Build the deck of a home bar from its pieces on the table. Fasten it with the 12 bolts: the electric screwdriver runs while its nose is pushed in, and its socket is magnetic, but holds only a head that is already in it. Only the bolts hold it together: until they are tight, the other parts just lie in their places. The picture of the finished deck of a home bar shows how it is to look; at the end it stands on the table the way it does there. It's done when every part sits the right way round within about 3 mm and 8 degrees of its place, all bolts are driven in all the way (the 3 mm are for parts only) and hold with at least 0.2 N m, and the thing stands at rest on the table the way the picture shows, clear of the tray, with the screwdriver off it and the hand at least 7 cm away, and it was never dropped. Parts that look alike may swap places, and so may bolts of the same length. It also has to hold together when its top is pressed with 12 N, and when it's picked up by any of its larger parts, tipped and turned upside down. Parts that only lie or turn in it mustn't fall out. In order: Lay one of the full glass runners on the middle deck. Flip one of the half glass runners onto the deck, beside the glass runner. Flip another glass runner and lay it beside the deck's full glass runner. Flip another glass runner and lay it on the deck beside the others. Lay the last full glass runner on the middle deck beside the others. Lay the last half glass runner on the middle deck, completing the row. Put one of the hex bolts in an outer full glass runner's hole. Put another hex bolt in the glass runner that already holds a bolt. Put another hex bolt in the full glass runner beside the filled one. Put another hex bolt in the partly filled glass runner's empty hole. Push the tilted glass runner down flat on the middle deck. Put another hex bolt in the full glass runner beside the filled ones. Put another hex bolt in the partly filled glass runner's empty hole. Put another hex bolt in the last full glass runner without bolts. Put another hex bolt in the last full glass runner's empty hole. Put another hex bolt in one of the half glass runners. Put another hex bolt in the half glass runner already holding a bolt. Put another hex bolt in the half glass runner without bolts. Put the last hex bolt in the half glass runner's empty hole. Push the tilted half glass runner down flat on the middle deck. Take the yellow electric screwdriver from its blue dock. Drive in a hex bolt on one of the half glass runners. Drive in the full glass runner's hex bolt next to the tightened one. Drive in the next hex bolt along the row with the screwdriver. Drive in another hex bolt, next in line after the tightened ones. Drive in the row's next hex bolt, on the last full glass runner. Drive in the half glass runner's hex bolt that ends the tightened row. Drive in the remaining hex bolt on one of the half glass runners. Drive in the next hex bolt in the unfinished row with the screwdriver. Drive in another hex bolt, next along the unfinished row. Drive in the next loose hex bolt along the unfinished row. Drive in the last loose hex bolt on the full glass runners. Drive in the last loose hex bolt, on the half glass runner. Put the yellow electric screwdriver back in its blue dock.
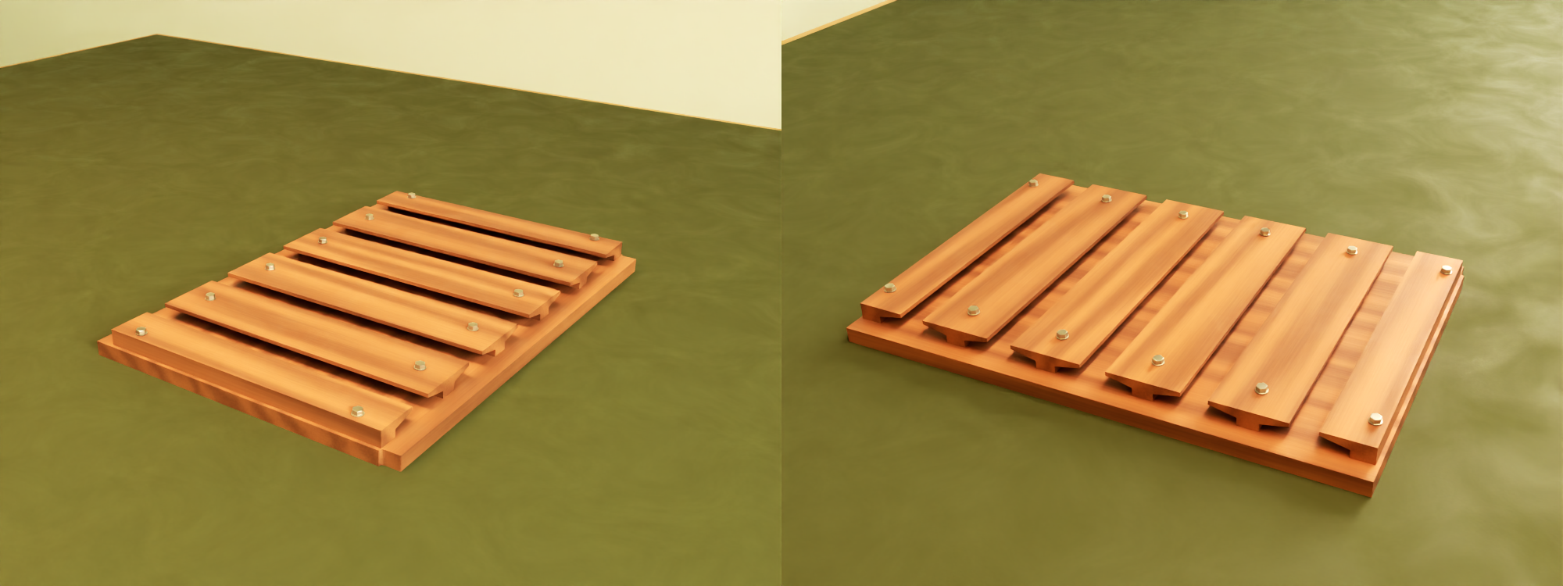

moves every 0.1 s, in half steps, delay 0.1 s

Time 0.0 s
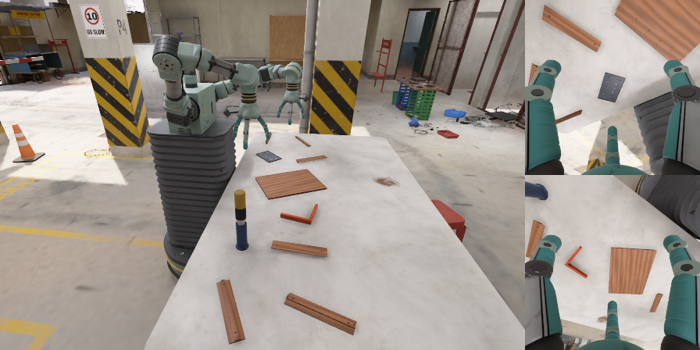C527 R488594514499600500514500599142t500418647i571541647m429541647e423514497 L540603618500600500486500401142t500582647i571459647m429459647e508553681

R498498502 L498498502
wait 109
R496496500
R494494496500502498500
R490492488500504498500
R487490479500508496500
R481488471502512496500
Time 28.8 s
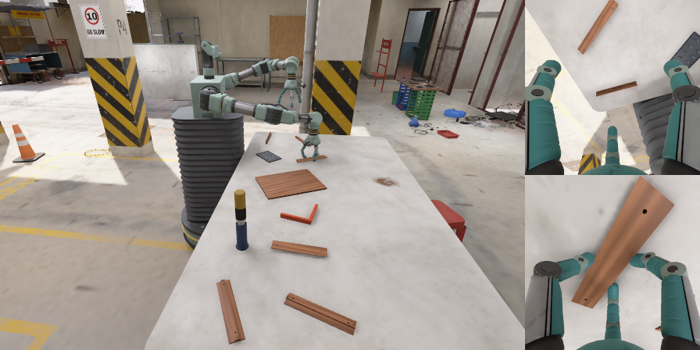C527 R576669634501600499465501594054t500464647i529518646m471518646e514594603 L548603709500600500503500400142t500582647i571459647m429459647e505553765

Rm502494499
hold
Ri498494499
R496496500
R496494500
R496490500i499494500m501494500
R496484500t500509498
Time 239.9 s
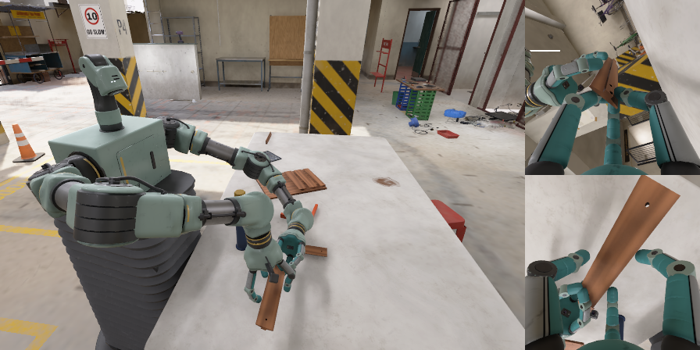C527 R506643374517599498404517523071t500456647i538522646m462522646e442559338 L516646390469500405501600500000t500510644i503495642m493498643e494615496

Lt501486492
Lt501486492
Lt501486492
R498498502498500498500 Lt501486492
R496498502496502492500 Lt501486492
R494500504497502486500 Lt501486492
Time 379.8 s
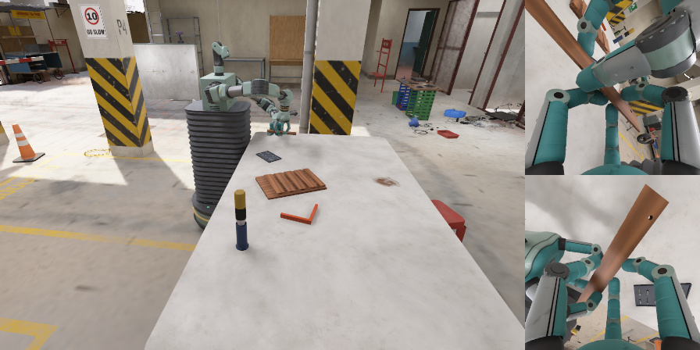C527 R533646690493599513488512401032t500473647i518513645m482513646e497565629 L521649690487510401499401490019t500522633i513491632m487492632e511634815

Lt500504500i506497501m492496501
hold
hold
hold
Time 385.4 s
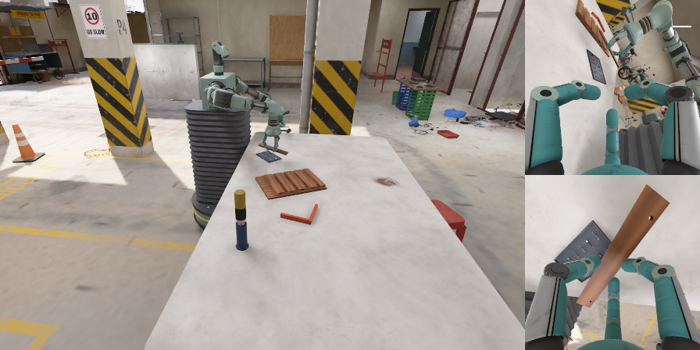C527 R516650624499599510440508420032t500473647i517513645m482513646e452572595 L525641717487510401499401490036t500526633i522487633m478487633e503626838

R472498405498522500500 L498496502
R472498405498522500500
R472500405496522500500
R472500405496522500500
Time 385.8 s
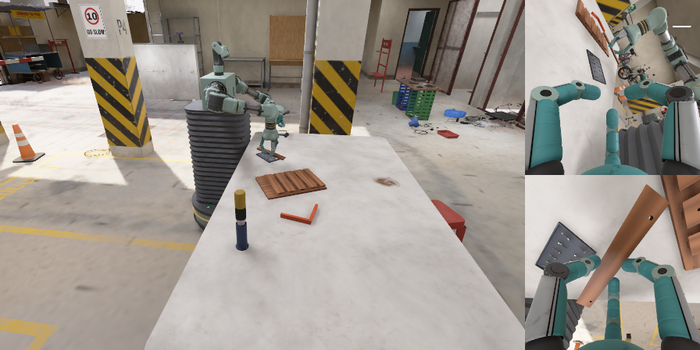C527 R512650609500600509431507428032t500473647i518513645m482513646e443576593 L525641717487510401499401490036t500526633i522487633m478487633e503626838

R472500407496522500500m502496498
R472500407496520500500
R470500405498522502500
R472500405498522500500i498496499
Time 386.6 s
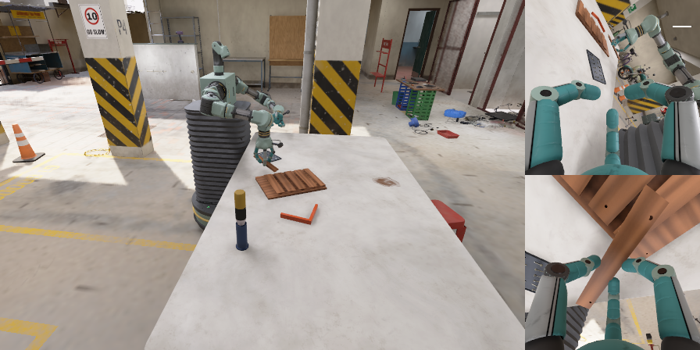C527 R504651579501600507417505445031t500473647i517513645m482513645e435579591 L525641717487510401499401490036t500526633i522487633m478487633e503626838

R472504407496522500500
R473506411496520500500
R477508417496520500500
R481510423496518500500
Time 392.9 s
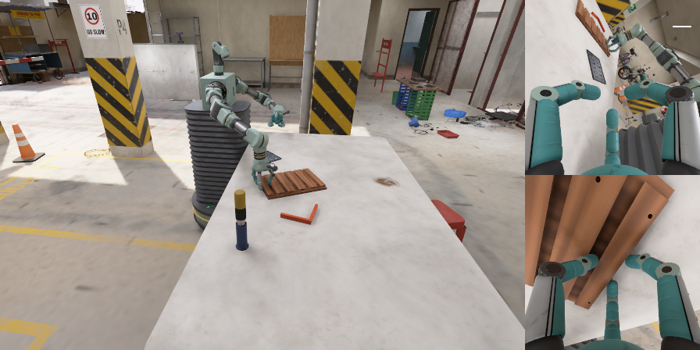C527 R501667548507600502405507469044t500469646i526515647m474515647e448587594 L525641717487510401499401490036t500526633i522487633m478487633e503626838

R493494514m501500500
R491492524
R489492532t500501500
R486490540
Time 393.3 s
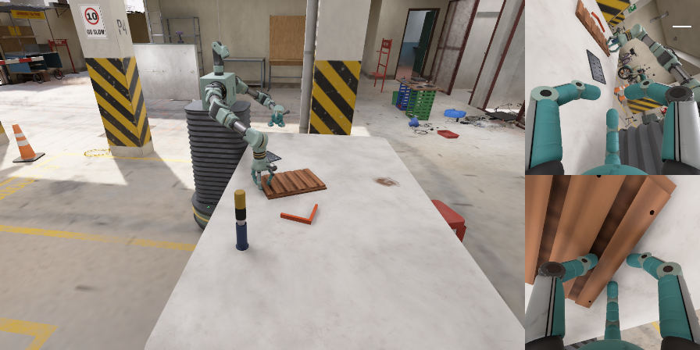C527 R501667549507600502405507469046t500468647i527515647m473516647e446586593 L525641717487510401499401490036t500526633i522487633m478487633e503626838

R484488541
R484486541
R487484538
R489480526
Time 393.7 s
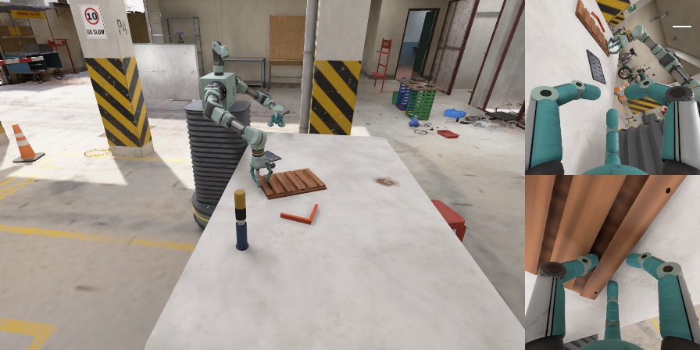C527 R498666555507600501405507469046t500469647i527515647m473516647e438584591 L525641717487510401499401490036t500526633i522487633m478487633e503626838

R496474512
R500462496
R503448486e512482502
R505438480
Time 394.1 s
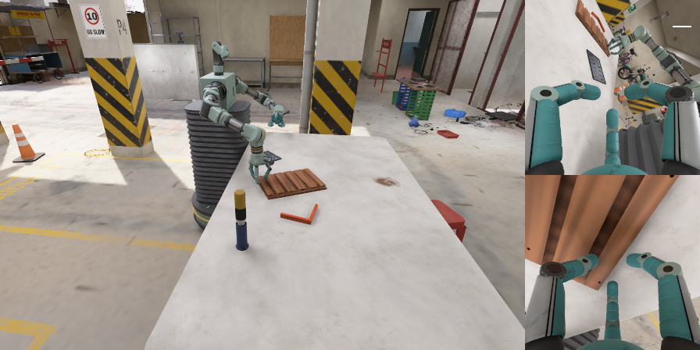C527 R498663557507600501405507469045t500469647i527515647m473516647e436584591 L525641717487510401499401490036t500526633i522487633m478487633e503626838

R507432478
R507442482
R504454488
R502470492
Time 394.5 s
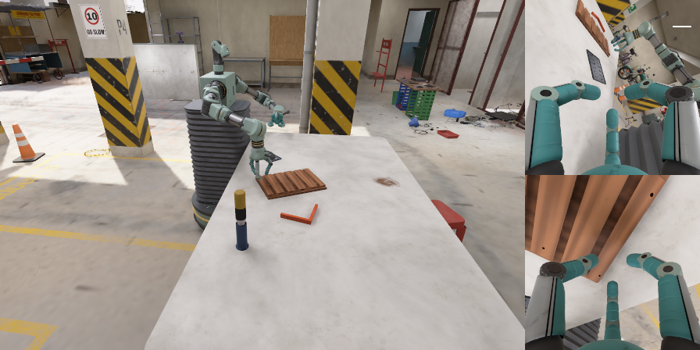C527 R499653553507600502405507469045t500469647i527515647m473515647e438580591 L525641717487510401499401490036t500526633i522487633m478487633e503626838

hold
hold
hold
hold
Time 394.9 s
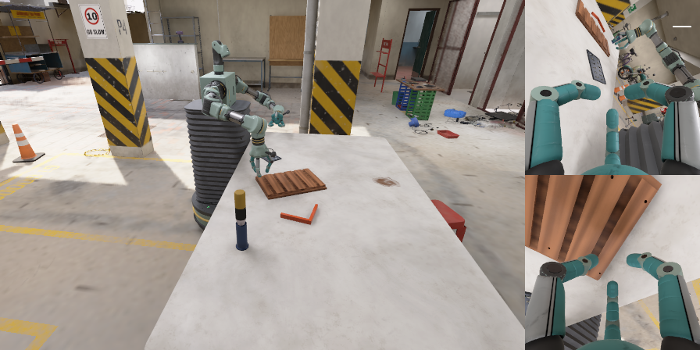C527 R499651552507600502405507469045t500469647i527515647m473515647e438580591 L525641717487510401499401490036t500526633i522487633m478487633e503626838

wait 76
R494490504
R486482505
R470468507
R452452510
R433432513
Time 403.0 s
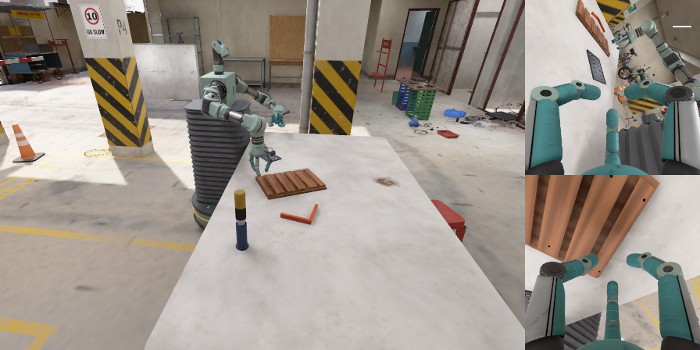C527 R498649553507600502405507469045t500469647i527515647m473515647e436579591 L525641717487510401499401490036t500526633i522487633m478487633e503626838

R419414515
R409404517
R405398516
R407404514
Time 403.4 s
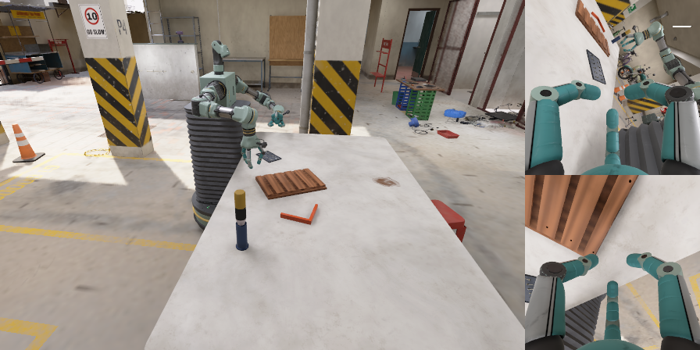C527 R487639554507600502405507469045t500469647i527515647m474515647e423580590 L524641717487510401499401490036t500526633i522487633m478487633e503626838

R413412513
R428428509
R446444508
R464462507
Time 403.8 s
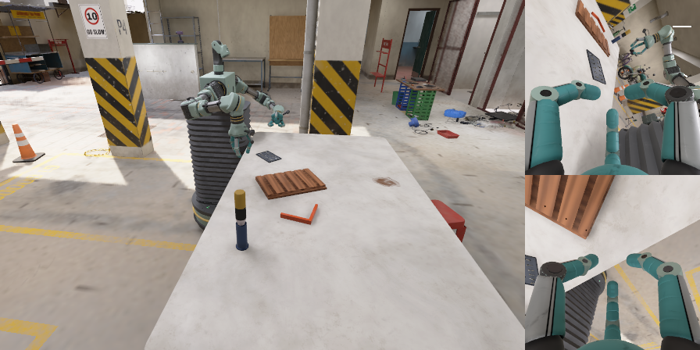C527 R474625556508600501405508469045t500469647i527515647m474515647e412583591 L524641717487510401499401490036t500526633i522487633m478487633e503626838

hold
hold
R496494504500500500500
hold
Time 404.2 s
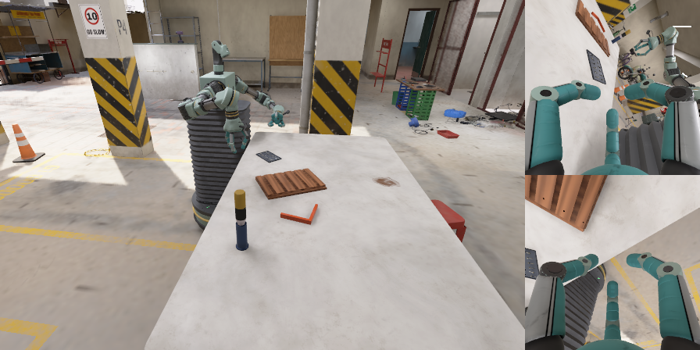C527 R470621557507600502405507469045t500469647i527515647m474515647e409584592 L525641717487510401499401490036t500526633i522487633m478487633e503626838

hold
R498496502
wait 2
B500496500
B500489500
B500480500
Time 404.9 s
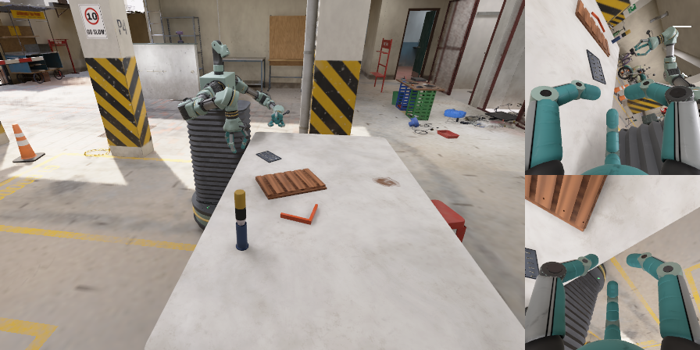C527 R470621556507600501405507469045t500469647i527515647m474515647e409584590 L524641716487510401499400490036t500526633i522487633m478487633e503626836

B500472500
B501464500
B501457500
B500450500
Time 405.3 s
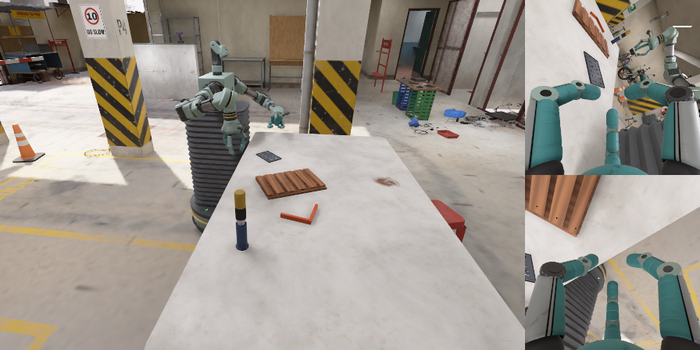C527 R469621546507600501405507469045t500469647i527515647m474515647e408584581 L523641706487510401499400490036t500526633i522487633m478487633e502626827

B500445500
B501440499
B501436499
B500433499
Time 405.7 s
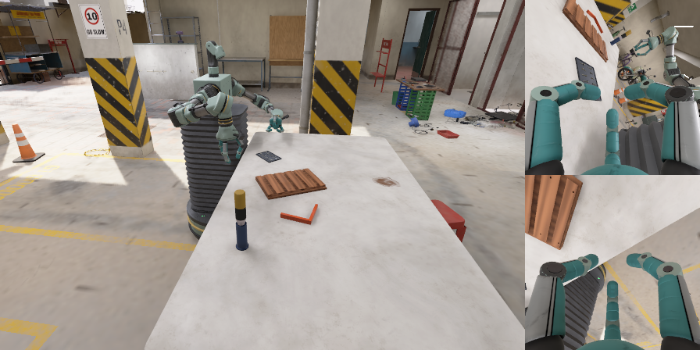C527 R466621525507600502405507469045t500469647i527515647m474515647e405584560 L520641685487510401498401490036t500526633i522487633m478487633e499626806

B500431500
B501430500
B501431500
B500433500
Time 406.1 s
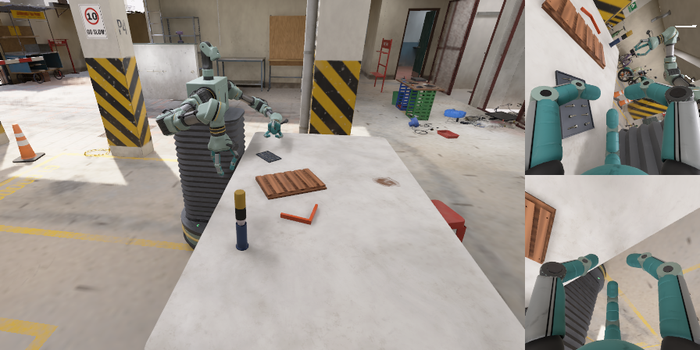C527 R462621497507600502405508469045t500469647i527515647m474515647e401584532 L517641657486510401498401490036t500526633i522487633m478487633e495626778

B500435500
B501438500
B501443499
B500448499
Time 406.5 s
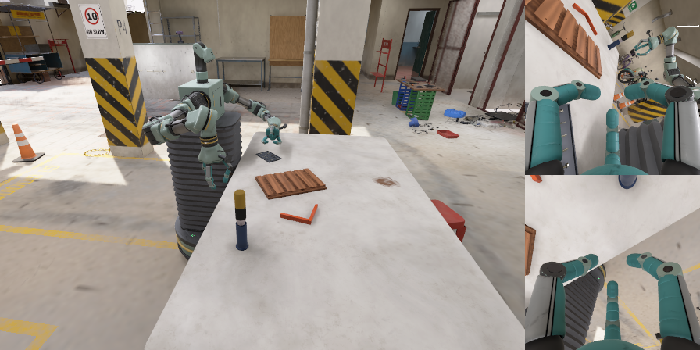C527 R458621471507600502405508469045t500469647i527515647m474515647e398584506 L513641630486510401498401490036t500526633i522487633m478487633e492626752

B500454500
B500461500
B501469500
B500477500
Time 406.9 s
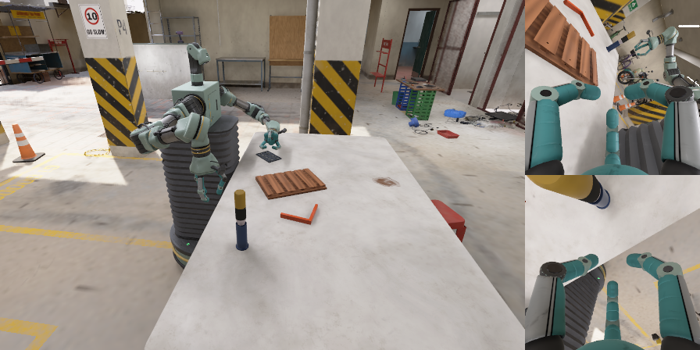C527 R456621451507600502405508469045t500469647i527515647m474515647e395584487 L511641611486510401498401490036t500526633i522487633m478487633e489626733

B500486500
B500494500
hold
hold
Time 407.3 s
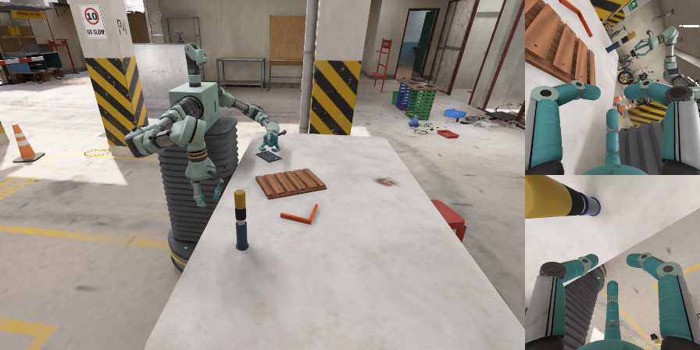C527 R455621445507600502405508469045t500469647i527515647m474515647e394584480 L510641604486510401498401490036t500526633i522487633m478487633e488626726

hold
hold
hold
hold
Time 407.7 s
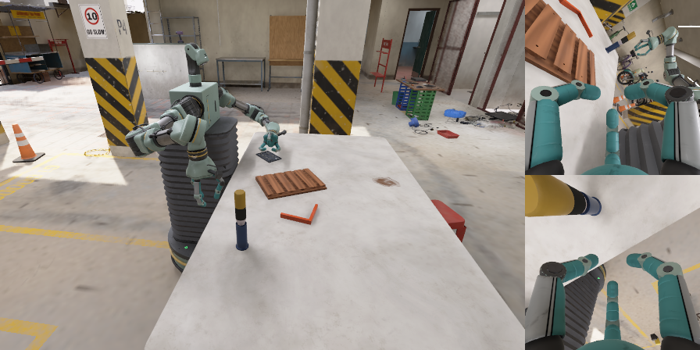C527 R455621445507600502405507469045t500469647i527515647m474515647e394584480 L510641605486510401499401490036t500526633i522487633m478487633e489626726

hold
hold
hold
hold
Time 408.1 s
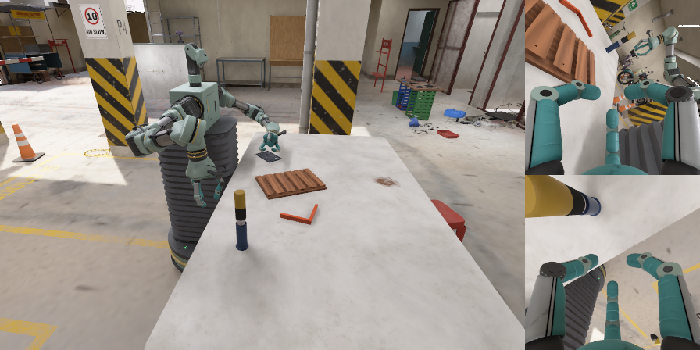C527 R455621445507600502405507469045t500469647i527515647m474515647e394584480 L510641605486510401498401490036t500526633i522487633m478487633e489626726

hold
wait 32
Rt500494502i505503502m495503502
Rt500478504i519511504m481511504
Rt500463503i533520503m466519503
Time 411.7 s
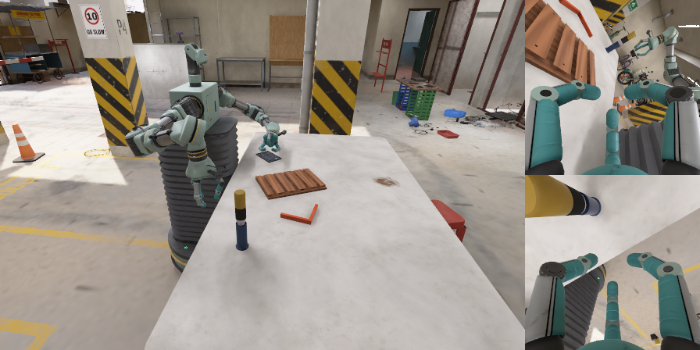C527 R455621445507600502405508469052t500466648i530517648m471517648e394584480 L510641605486510401499401490036t500526633i522487633m478487633e489626726

Rt500458498i537522498m463521498
Ri527516495m473516495
Rt500484496
hold
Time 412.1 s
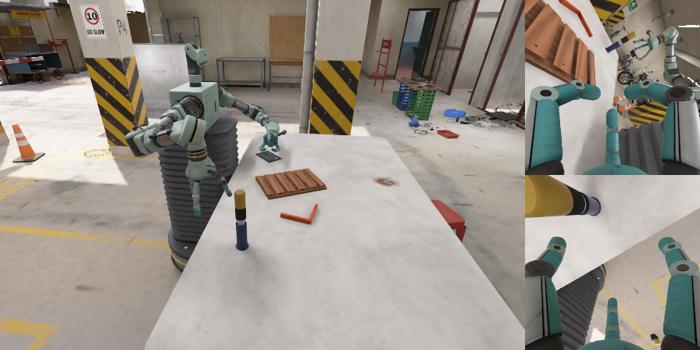C527 R455621445507600502405507469140t500421648i568539648m433539648e394584480 L510641605486510401499401490036t500526633i522487633m478487633e489626726

Rt500497499
Rt500500499
hold
Lt500499500i500501500m501500500
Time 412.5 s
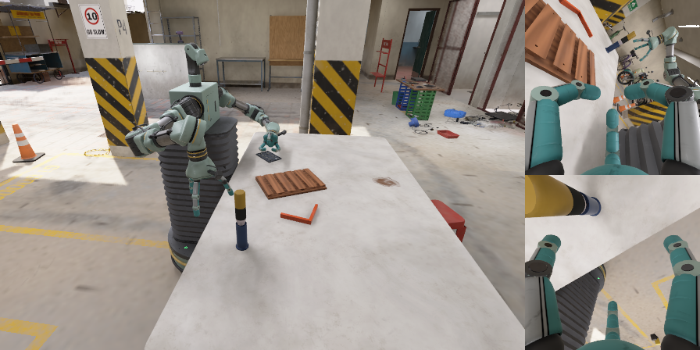C527 R455621445507600502405508469142t500418646i571541647m430541646e394584480 L510641605486510401499401490036t500526633i522487633m478487633e489626726

L500496508502506494500
L499494516507514486500
L503494528515528471500t500497499i497502498m503502498
L504492540522542459500t500495497i494504496m506504496
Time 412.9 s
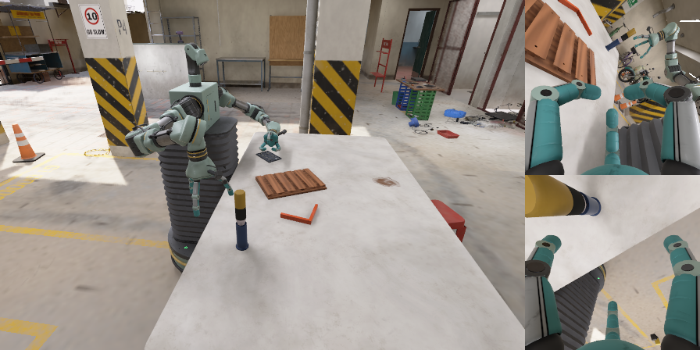C527 R455621445507600502405508469142t500418646i571541647m430541646e394584480 L510641606483512402494401488035t500525633i522487633m478487633e489625726

L510490554530558443500t500493497i491505495m509505495
L510490564537570433500t500496499i495503498m505503498
L511488570541578424500t500496499i495502498m505503498
L511486574543580420500t500498500i498501500m502501500
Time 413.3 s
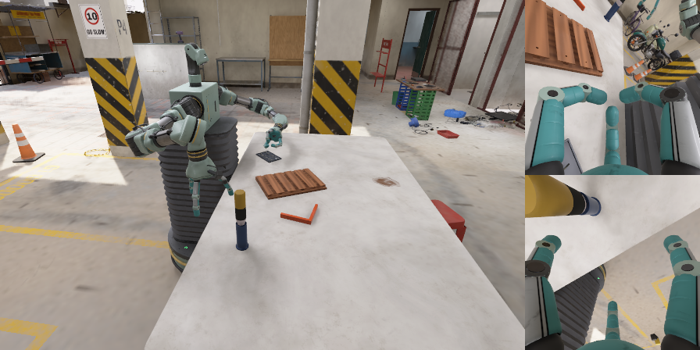C527 R455621445507600502405507469142t500418646i571541647m430541646e394584480 L510640613463534414462410481019t500519630i515492629m486491629e496613726

L509486576545582418500t500496499i496502499m503502499
L507486578545582418500t500496499i496503499m504503499e545362462
L507486578547584418500t500496499i496503499m504503499
L507486578545584418500t500496499i496502499m504502499
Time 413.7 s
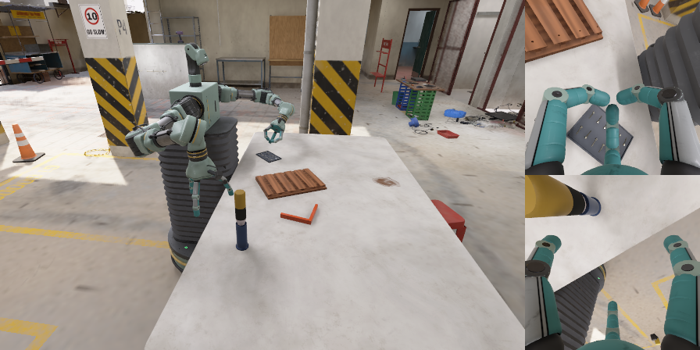C527 R455621445507600502405507469142t500418646i571541647m430541646e394584480 L511640625455569444422439488009t500514629i510494628m490494628e504594721

L505488580545584420500t500496500i497502500m503502500
L503488578545582420500i497502500m503502500
L501488572541574425500t500497500i497502500m503502500
L502488562536566435500t500504504i505497505m495497505
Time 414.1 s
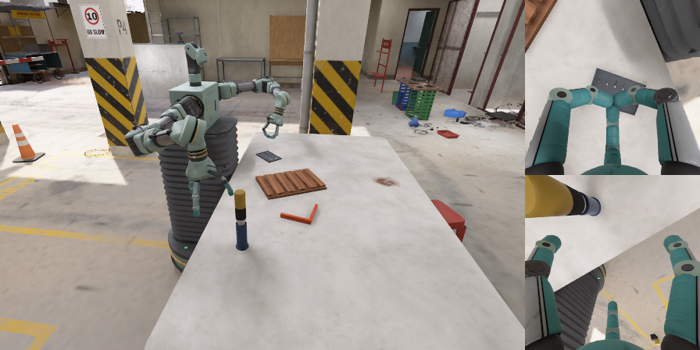C527 R455621445507600502405507469142t500418646i571541647m430541646e394583480 L513639638473594479404477517002t500510629i508497628m492496628e507575717

L500492548528550451500t500505503
L501494536521538465500
L499496522513522478500i502498501
L500496512m499499500
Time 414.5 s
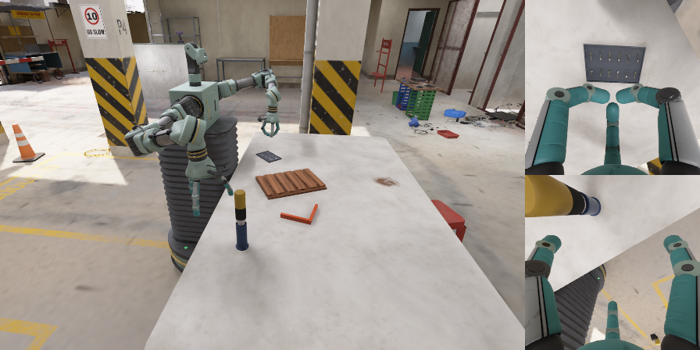C527 R455621445507600502405508469142t500418646i571541647m430541646e394583480 L514639646496600498409498541012t500514632i512494632m488493633e507564715

hold
hold
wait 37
L498500504500496500500
L496504506500486500500
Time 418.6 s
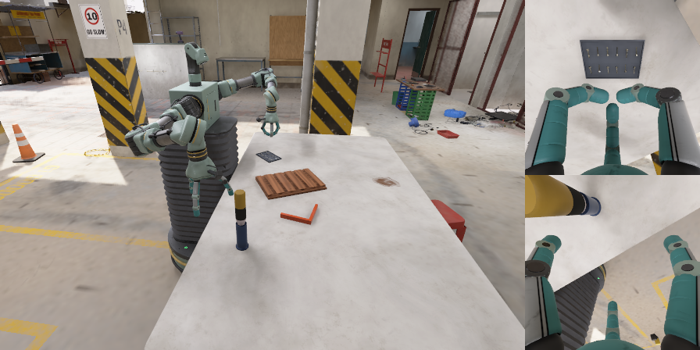C527 R455621445507600502405508469142t500418646i571541647m430541646e394583480 L514639646500600500410500544013t500515632i512493632m487493633e507562714

L494514510500470500500
L493524514500448498500
L491534520500426498500
L489544524500406498500
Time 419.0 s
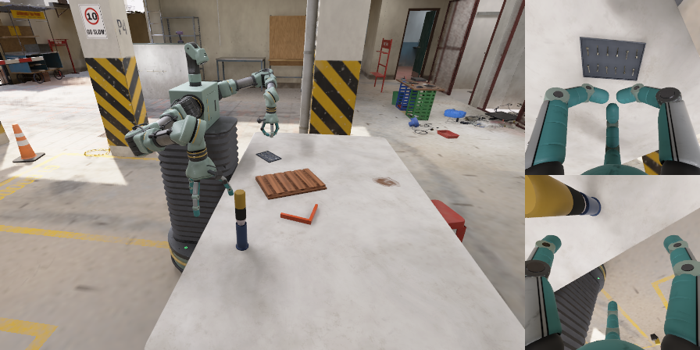C527 R455621445507600502405508469142t500418646i571541647m430541646e394583480 L513640647500600500406500533013t500515632i512493632m487493633e507564715

L489550528498390500500
L487556530498380500500
L489558532498376500500
L489560530500378500500
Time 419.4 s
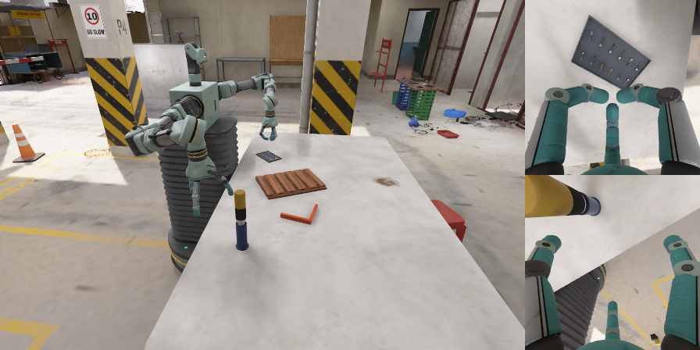C527 R455621445507600502405508469142t500418646i571541647m430541646e394583480 L512648651500600500402500481013t500515632i512493632m487493633e506571719

L491558528500386498500
L491558524500400498500
L493554520500420498500
L493552514500444500500
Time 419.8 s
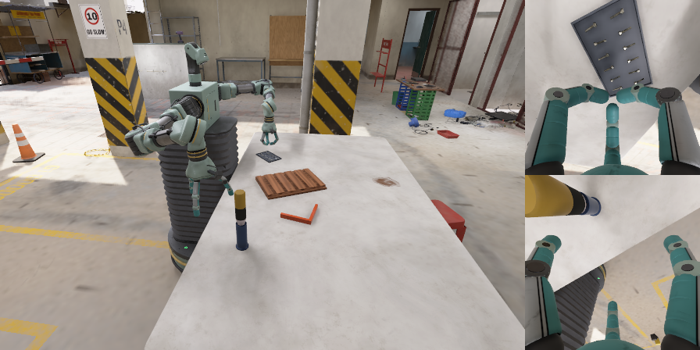C527 R455621445507600502405508469142t500418646i571541647m430541646e394583480 L511657655500600500430500428013t500515632i512493632m487493633e504581723

L496546510500466500500
L496542506
L496536504
L498528502
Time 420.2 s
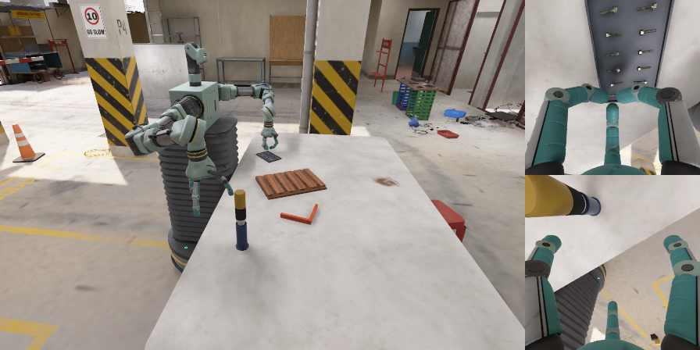C527 R455621445507600502405508469142t500418646i571541647m430541646e394583480 L510665656500600500450500413013t500515632i512493632m487493633e503588724

L498518502
hold
hold
hold
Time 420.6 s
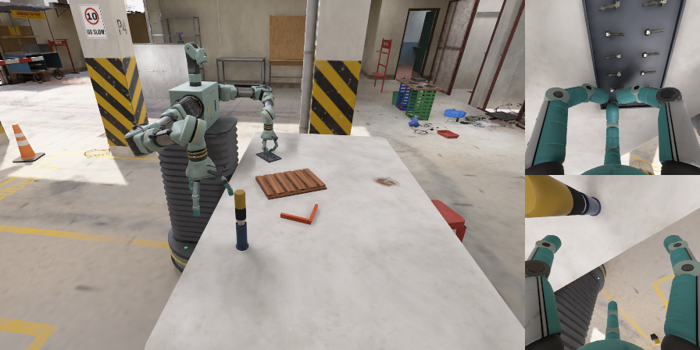C527 R455621445507600502405507469142t500418646i571541647m430541646e394583480 L510668656500600500451500413013t500515632i512493632m487493633e503590724

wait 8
L500500498
L505500486502502500500
L507502470504504502500
L512504458508506502500
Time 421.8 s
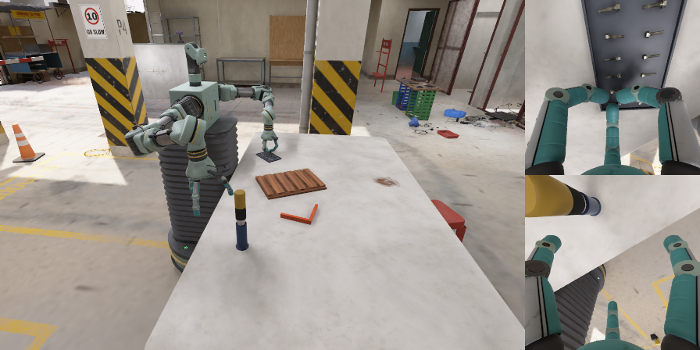C527 R455621445507600502405508469142t500418646i571541647m430541646e394583480 L511669655500600500451500413013t500515632i512493632m487493633e504591723

L512506456508506504500
L509510468
L505514484
L500514496
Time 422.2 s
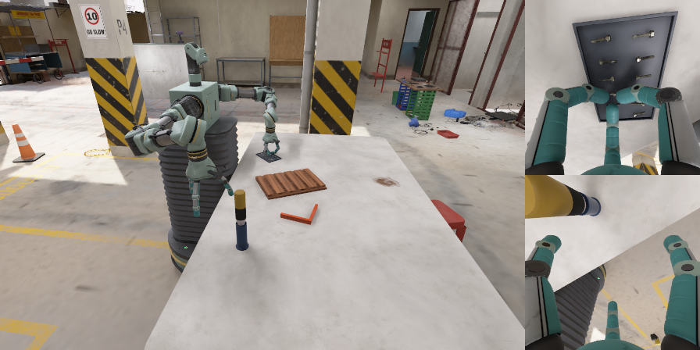C527 R455621445507600502405507469142t500418646i571541647m430541646e394583480 L513670649498600504448503414013t500515632i512493632m487493633e508591714

L498512500
L498508502
L498506500
hold
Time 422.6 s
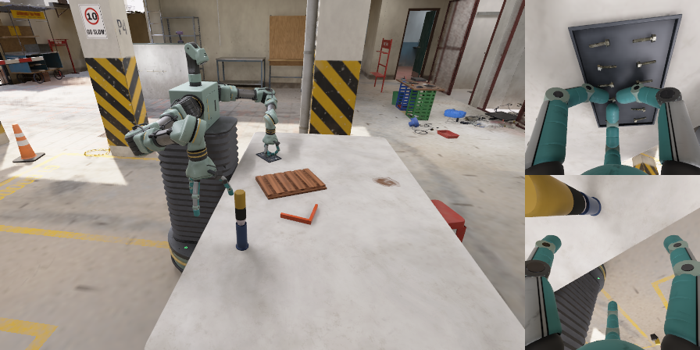C527 R455621445507600502405508469142t500418646i571541647m430541646e394583480 L513672649498600504448503415013t500515632i512493632m487493633e508592714

Lt500500501
Li501500501
hold
hold
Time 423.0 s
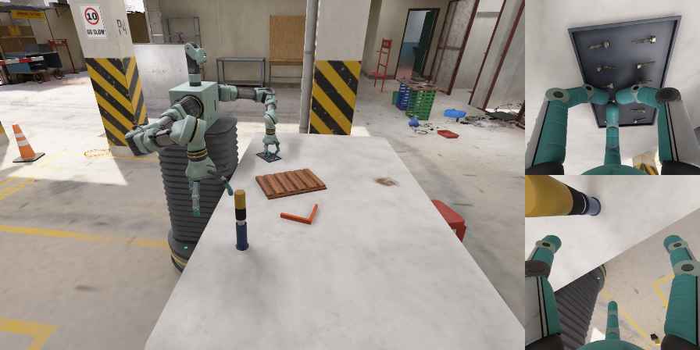C527 R455621445507600502405508469142t500418646i571541647m430541646e394583480 L512672649498600504448503415012t500514632i512493632m487493633e508593714

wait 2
Lt500501502i502501502
L500502504
Lt500500501i501501501m501500500
L500502504500498500500t500498499i498502498m503502498
L500502504500496500500t500496498i495503497m506503497
L498502504500498500500m505503497
Li496502498m504502498
hold
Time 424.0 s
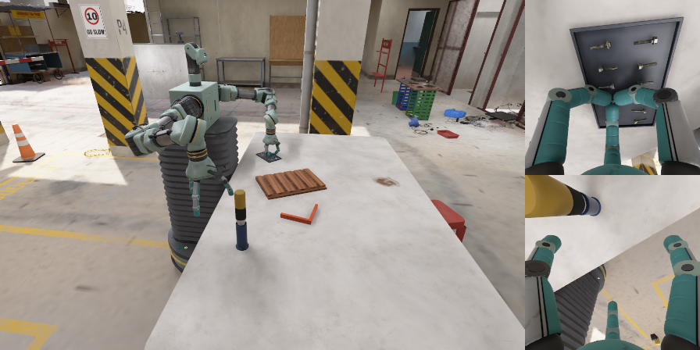C527 R455621445507600502405507469142t500418646i571541647m430541646e394583480 L513672649498600504449503414004t500510631i509495630m492495630e508593714

L498500502500498500500t500499500i499501500m501501500
L498498502500500500500i498501500
Lt500498500m502501500
L498494502500502500500m502501499
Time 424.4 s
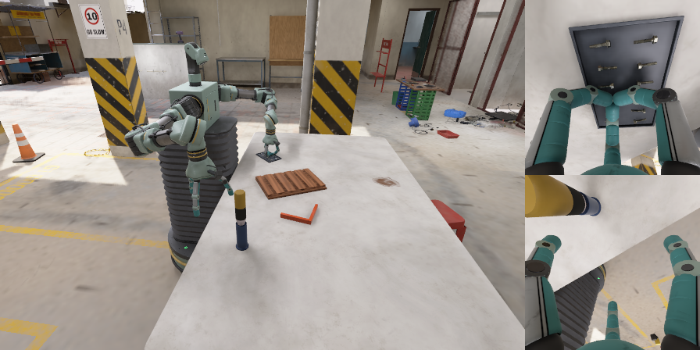C527 R455621445507600502405508469142t500418646i571541647m430541646e394583480 L513672649498600504449503414002t500510631i508496630m493496630e508593714

L498488502i497501499
L498480502t500498499m503502498
L500476502t500497499i496502498
hold
